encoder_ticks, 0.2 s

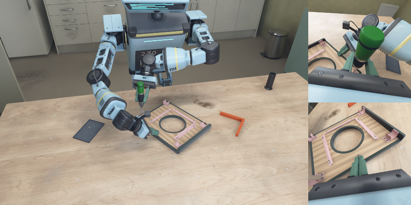R joints 97 23 -68 49 114 -79 93, 625 -106 35, -17 74 -66, 97 22 0, 2. L joints 121 -1 -97 102 -148 76 -91, 523 -160 170, 75 -35 -55, -43 -90 0, 31. Torso joints 356. Base. Camera 1480 -264 876, -79 14 -60, 18 98 -1
3153,2305,1278,2608,3348,1151,3109,2,3423,2038,940,3207,359,2909,1014,31,356,0,0,2048

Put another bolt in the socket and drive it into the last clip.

3151,2303,1274,2604,3343,1153,3106,0,3438,2041,954,3210,378,2913,1003,0,356,0,0,2048
